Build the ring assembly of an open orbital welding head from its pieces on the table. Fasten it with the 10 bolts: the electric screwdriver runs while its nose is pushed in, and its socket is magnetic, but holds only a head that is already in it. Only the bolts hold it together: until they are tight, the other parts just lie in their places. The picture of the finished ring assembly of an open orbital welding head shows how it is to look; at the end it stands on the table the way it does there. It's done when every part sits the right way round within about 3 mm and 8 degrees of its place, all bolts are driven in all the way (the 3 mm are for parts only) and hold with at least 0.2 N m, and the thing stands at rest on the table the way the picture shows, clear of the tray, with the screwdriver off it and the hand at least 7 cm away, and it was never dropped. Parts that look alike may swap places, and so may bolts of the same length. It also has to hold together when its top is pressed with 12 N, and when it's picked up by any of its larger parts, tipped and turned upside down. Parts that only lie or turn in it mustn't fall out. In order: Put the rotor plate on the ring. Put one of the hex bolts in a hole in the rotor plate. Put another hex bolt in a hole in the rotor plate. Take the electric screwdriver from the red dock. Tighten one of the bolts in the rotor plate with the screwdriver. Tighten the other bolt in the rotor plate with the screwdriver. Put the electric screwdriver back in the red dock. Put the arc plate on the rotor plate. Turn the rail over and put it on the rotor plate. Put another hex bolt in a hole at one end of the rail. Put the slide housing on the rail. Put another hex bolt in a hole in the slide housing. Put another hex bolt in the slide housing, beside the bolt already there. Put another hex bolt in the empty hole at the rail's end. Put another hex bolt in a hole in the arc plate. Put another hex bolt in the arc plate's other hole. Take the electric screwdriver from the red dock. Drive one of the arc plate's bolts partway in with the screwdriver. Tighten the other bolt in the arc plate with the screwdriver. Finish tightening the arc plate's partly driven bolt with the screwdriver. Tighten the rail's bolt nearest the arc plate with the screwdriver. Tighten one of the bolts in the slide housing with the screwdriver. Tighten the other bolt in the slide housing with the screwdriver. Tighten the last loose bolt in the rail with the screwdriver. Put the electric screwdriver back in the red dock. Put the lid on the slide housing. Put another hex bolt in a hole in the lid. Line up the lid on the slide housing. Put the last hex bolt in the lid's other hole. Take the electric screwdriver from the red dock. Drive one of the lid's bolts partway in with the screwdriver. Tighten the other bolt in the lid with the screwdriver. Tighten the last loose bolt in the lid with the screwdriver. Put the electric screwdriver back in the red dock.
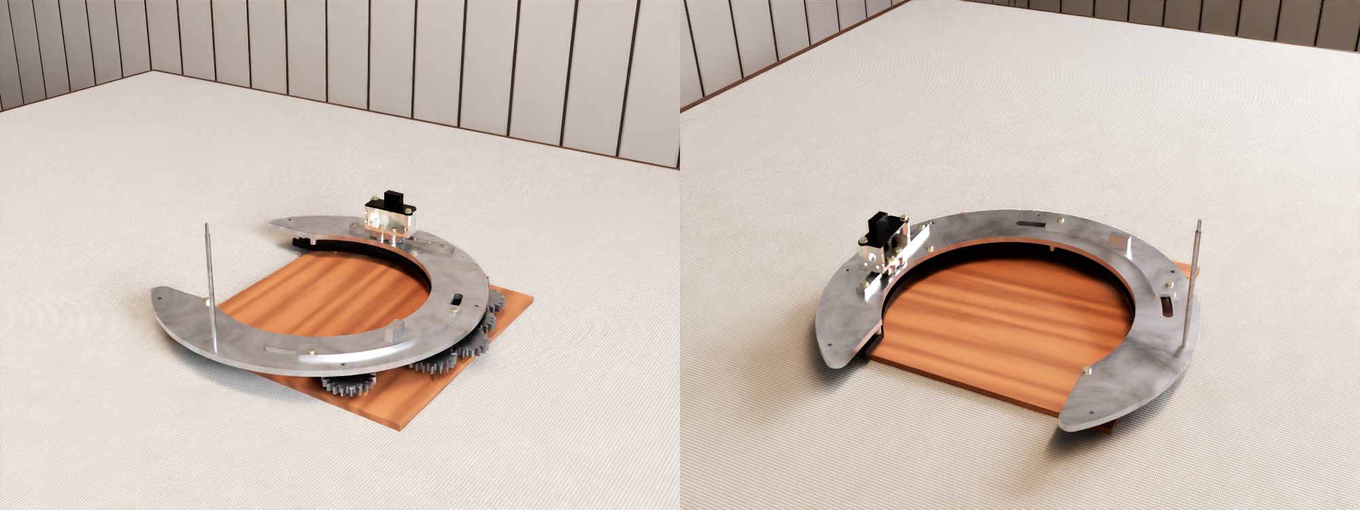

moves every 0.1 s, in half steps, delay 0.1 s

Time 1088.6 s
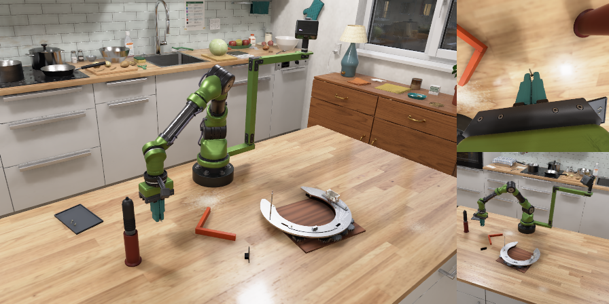C525 R451671494500600500424500435006e494570541

R569500489500450500500
R567500491500450500500
R567500493500448498500
R567500493502448498500
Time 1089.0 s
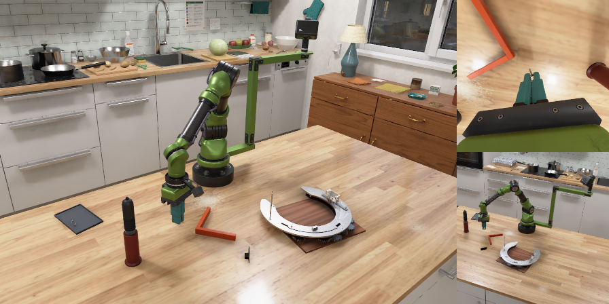C525 R466671492500600500455500411006e499567545

R567498493500448500500
R565498495500448500500
R562502499500446500500
R562504499500448500500
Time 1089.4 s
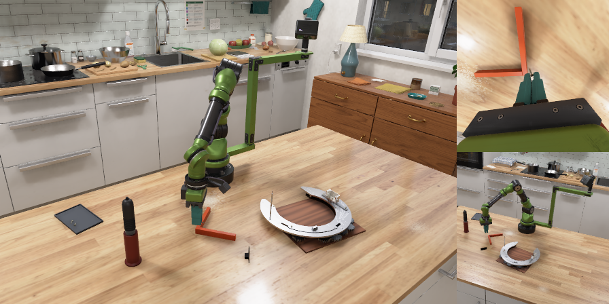C525 R481671490500600501495501400006e501566548

R562506501500448500500
R560508505500446500500
R559510511500446498500
R557514514500448498500
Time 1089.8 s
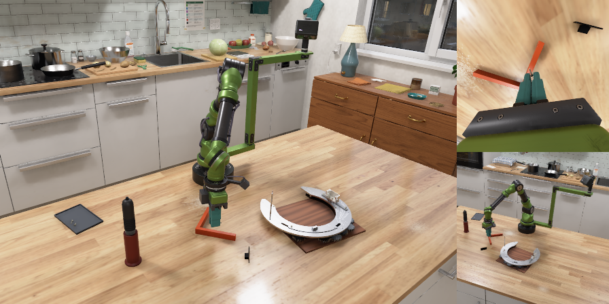C525 R495672491499600501536501407006e504565550

R555516520500448500500
R554518524500450500500
R548518524498456500500
R540518525498460500500
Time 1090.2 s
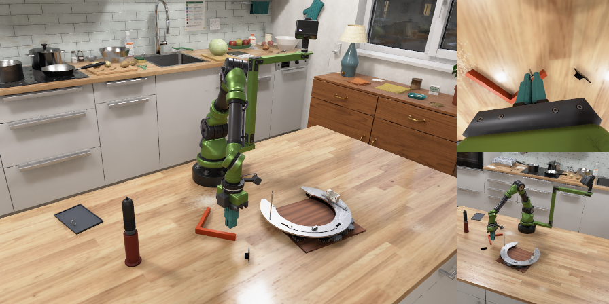C525 R507675495500600501569501428006e506565551

R536520523500464500500
R531522518500470500500
R523522514500478498500
R515522509500486498500
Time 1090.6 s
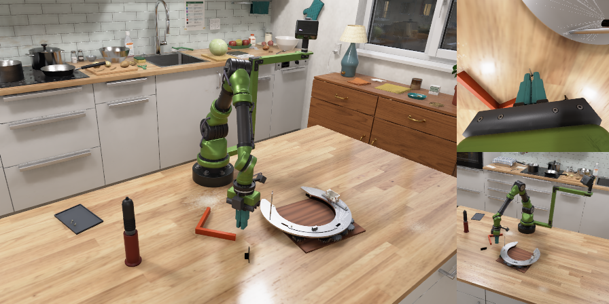C525 R515680499500600500587500450006e508565551

R508520505500494500500
R504516500
hold
R500502500500500500500
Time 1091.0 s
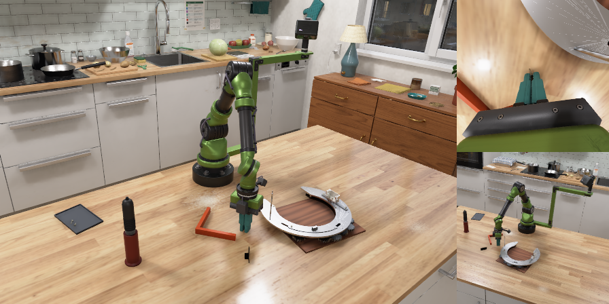C525 R518684501500600500590500456006e509567549

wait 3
R498502500500500500514
R498502500500500500507
hold
hold
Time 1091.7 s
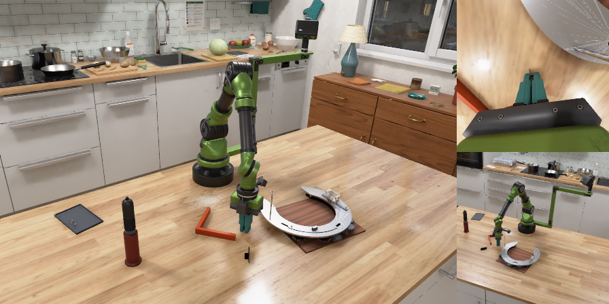C525 R518684501500600500590500456014e509567549

hold
hold
hold
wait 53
R500496500
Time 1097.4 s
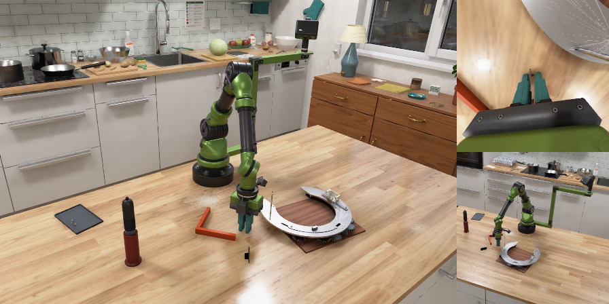C525 R518684501500600500590500456013e509567549

R500484500
R500466498498506500500
R502446496496516502500
R502434498494526506503
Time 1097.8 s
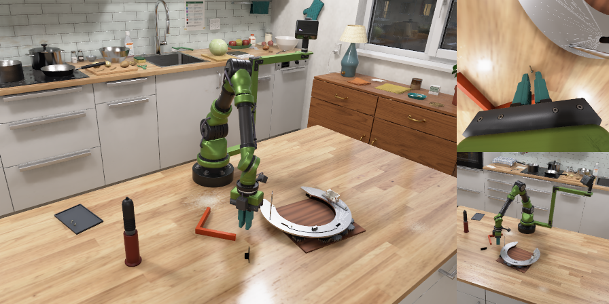C525 R518679501500600499588500453013e508565552

R502428498491536507500
R500426500489544509500
R500430502489546511500
R502440502491548511496
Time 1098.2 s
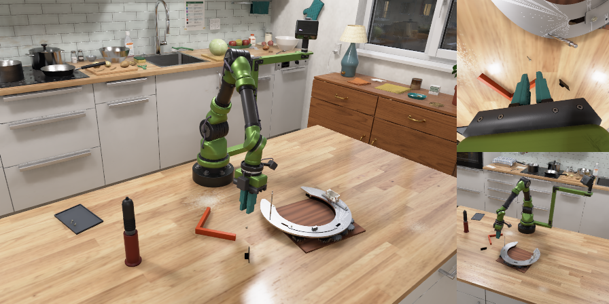C525 R518663500492599492571500430016e507559563

R502452500491550513500
R500464500491550515500
R500474502493550515506
R500482502495550516500
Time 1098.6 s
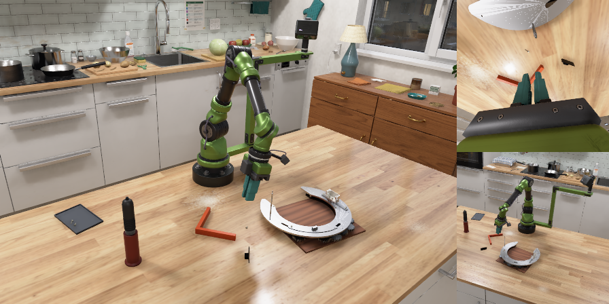C525 R518653500479597491540500408012e508558569

R500488500497550516500
R500494500499550516500
R500498502499550516500
R500500502501550516500
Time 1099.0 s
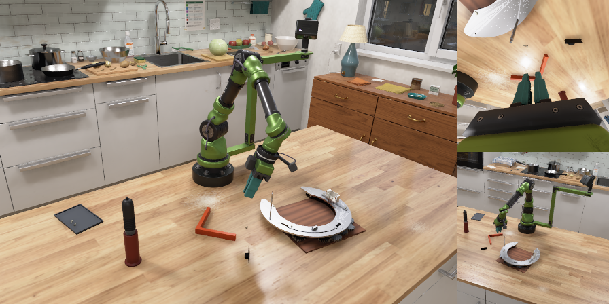C525 R518650501465594500502500400012e516561567

R502500502503550516500
R500500502505550516500
R500500502505550514500
R500502500507550515500
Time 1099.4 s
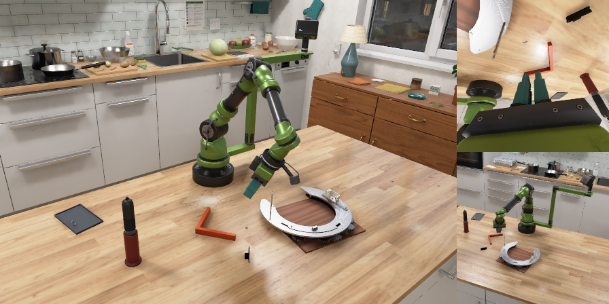C525 R518650501457588517463500407012e524567561

R502502500509550515500
R500500502509550513500
R500500502511550511500
R500504500511550511500
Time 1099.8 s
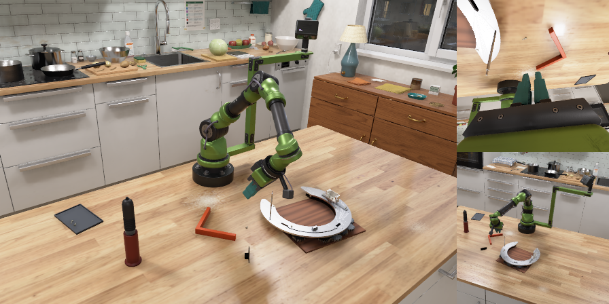C525 R518650501459582540431500428012e530576552

R500510500513550509500
R500514502515550507500
R500522502515550507500
R500530500516550505500
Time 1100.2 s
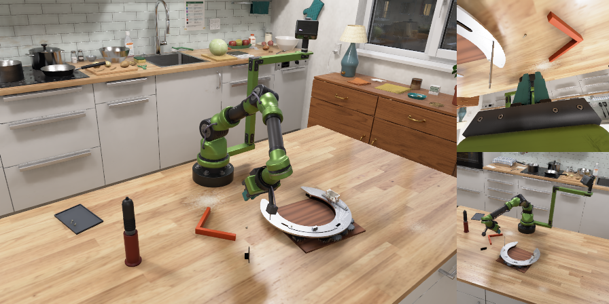C525 R518653502473574561408500460012e529585541

R500540500516548503500
R500548500514548503500
R500556502514546501500
R500558502512542499500
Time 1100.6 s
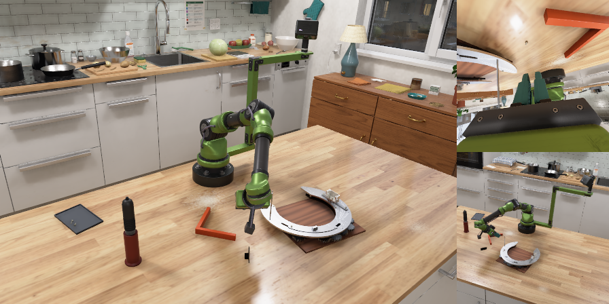C525 R518662502497566575400500496012e525594531

R502552500510536499500
R502544502508528499500e482526477
R502538504506522498500
R502532504504516498500
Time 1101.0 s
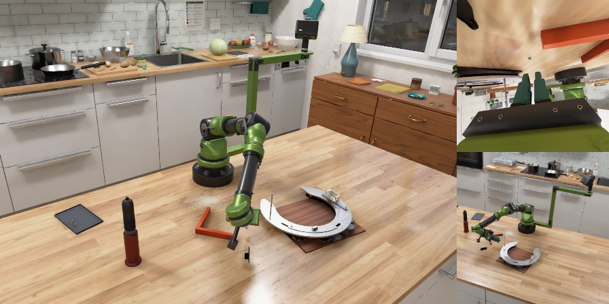C525 R519673502518559579402500522012e522603525

R502524506
R502514506500502500500
hold
hold
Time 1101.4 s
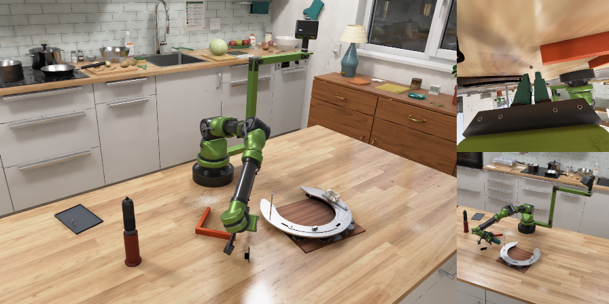C525 R519678503522558578404500527012e523606524

hold
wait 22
R500504502
R502508504500502500500
R504514504500504500500
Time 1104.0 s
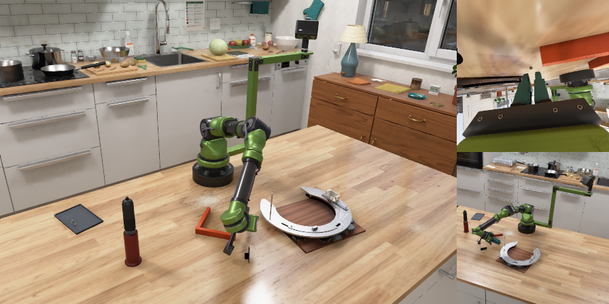C525 R519678504522558578404500527012e523606524

R504516506500504500500
R502514506
R502508504500502500500
R502504502
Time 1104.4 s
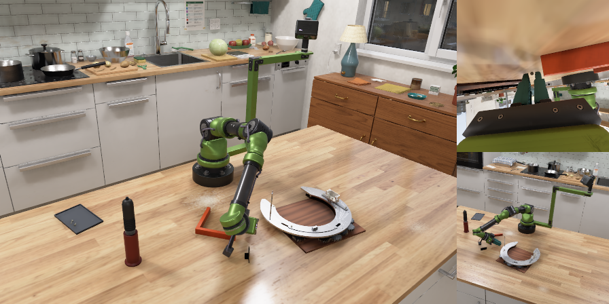C525 R520681505524558578404500529012e524608524

hold
R500502500500500500488
hold
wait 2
R498502502
